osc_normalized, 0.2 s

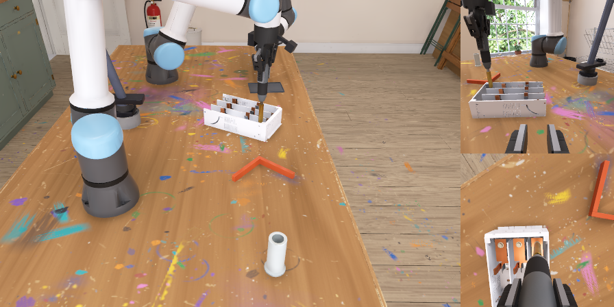R 487 -85 993, -1 1 -100, -50 -87 0, 32. L 504 323 944, -49 -84 -24, -87 50 0, 20. Camera 396 -1185 1437, -1 83 -56, 100 1 0

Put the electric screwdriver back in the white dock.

[0.004, -0.061, 0.129, 0.000, 0.000, 0.000, 0.48, 0.000, 0.000, 0.000, 0.000, 0.000, 0.000, 0.53]
